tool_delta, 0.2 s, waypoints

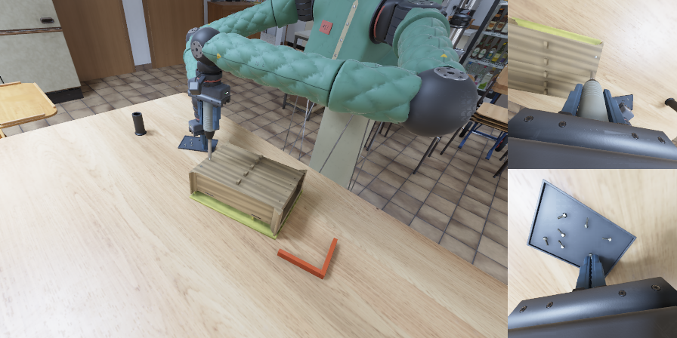R -146 606 880, 1 100 1, 80 -1 60, 2. L -98 382 678, -1 100 -1, -88 0 47, 37. Base. Camera 621, 6 63 78, 100 -9 0

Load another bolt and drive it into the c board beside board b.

R500500500500500500499 L499498499500500500490
